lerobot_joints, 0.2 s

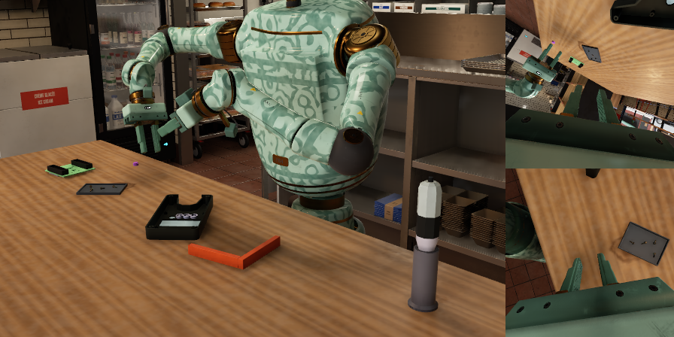R joints 83 89 -89 133 -107 65 -62, 373 -288 847, 13 41 -90, 99 -11 9, 30. L joints 64 31 -58 122 82 -63 33, 463 -46 957, 22 -83 -50, 90 37 -22, 29. Torso joints 238. Base. Camera 1209 1150 1266, -61 -74 -28, -76 64 -2
{"right_j1.pos": 83.0, "right_j2.pos": 88.8, "right_j3.pos": -88.6, "right_j4.pos": 133.2, "right_j5.pos": -107.0, "right_j6.pos": 64.6, "right_j7.pos": -62.1, "right_grip.pos": 27, "left_j1.pos": 64.3, "left_j2.pos": 31.1, "left_j3.pos": -57.6, "left_j4.pos": 121.9, "left_j5.pos": 82.3, "left_j6.pos": -63.5, "left_j7.pos": 33.2, "left_grip.pos": 26, "t1.pos": 238.3, "forward.pos": 0.0, "left.pos": 0.0, "turn_left.pos": 0.0}

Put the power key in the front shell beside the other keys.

{"right_j1.pos": 80.9, "right_j2.pos": 98.8, "right_j3.pos": -89.3, "right_j4.pos": 129.9, "right_j5.pos": -95.9, "right_j6.pos": 59.1, "right_j7.pos": -70.1, "right_grip.pos": 26, "left_j1.pos": 64.2, "left_j2.pos": 31.1, "left_j3.pos": -57.6, "left_j4.pos": 121.9, "left_j5.pos": 82.2, "left_j6.pos": -63.5, "left_j7.pos": 33.3, "left_grip.pos": 26, "t1.pos": 238.3, "forward.pos": 0.0, "left.pos": 0.0, "turn_left.pos": 0.0}
